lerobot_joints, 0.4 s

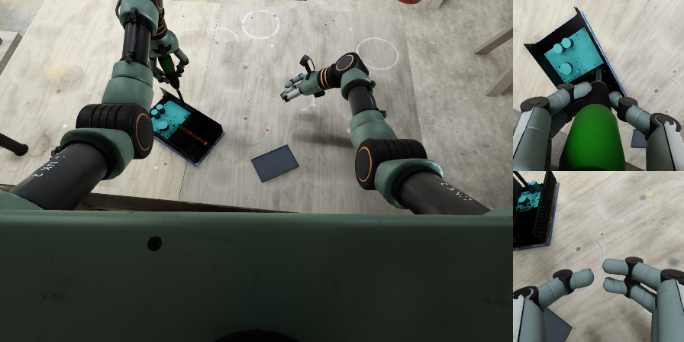R joints 37 0 42 46 -65 23, 661 -93 147, 28 65 -70, 82 -55 -18, 9, tips 0 -14 129, 12 12 131, -12 12 131. L joints 47 1 53 -2 -99 112, 647 257 237, 0 5 -100, 40 -92 -4, 20, tips 0 19 145, 12 -16 146, -12 -19 146. Torso joints 855. Base. Camera 112 -5 830, 36 1 -93, 1 -100 0
{"right_j1.pos": 36.9, "right_j2.pos": 0.4, "right_j3.pos": 41.7, "right_j4.pos": 46.2, "right_j5.pos": -65.4, "right_j6.pos": 22.6, "right_grip.pos": 7, "right_thumb_x.pos": 0.0, "right_thumb_y.pos": -13.5, "right_thumb_z.pos": 129.4, "right_index_x.pos": 11.5, "right_index_y.pos": 12.3, "right_index_z.pos": 130.5, "right_middle_x.pos": -11.5, "right_middle_y.pos": 12.1, "right_middle_z.pos": 130.6, "left_j1.pos": 47.0, "left_j2.pos": 1.3, "left_j3.pos": 53.0, "left_j4.pos": -1.6, "left_j5.pos": -99.4, "left_j6.pos": 112.1, "left_grip.pos": 16, "left_thumb_x.pos": 0.0, "left_thumb_y.pos": 19.1, "left_thumb_z.pos": 144.7, "left_index_x.pos": 11.5, "left_index_y.pos": -15.9, "left_index_z.pos": 145.8, "left_middle_x.pos": -11.5, "left_middle_y.pos": -19.4, "left_middle_z.pos": 145.5, "t1.pos": 855.0, "forward.pos": 0.0, "left.pos": 0.0, "turn_left.pos": 0.0}

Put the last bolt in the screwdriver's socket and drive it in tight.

{"right_j1.pos": 36.9, "right_j2.pos": 0.4, "right_j3.pos": 41.9, "right_j4.pos": 46.2, "right_j5.pos": -65.5, "right_j6.pos": 22.6, "right_grip.pos": 7, "right_thumb_x.pos": 0.0, "right_thumb_y.pos": -12.9, "right_thumb_z.pos": 129.3, "right_index_x.pos": 11.5, "right_index_y.pos": 11.9, "right_index_z.pos": 130.7, "right_middle_x.pos": -11.5, "right_middle_y.pos": 11.9, "right_middle_z.pos": 130.7, "left_j1.pos": 47.0, "left_j2.pos": 1.3, "left_j3.pos": 53.3, "left_j4.pos": -1.6, "left_j5.pos": -99.6, "left_j6.pos": 112.2, "left_grip.pos": 4, "left_thumb_x.pos": 0.0, "left_thumb_y.pos": -10.3, "left_thumb_z.pos": 130.5, "left_index_x.pos": 11.5, "left_index_y.pos": 5.8, "left_index_z.pos": 135.1, "left_middle_x.pos": -11.5, "left_middle_y.pos": 9.3, "left_middle_z.pos": 130.7, "t1.pos": 855.1, "forward.pos": -0.9, "left.pos": -9.2, "turn_left.pos": 0.0}
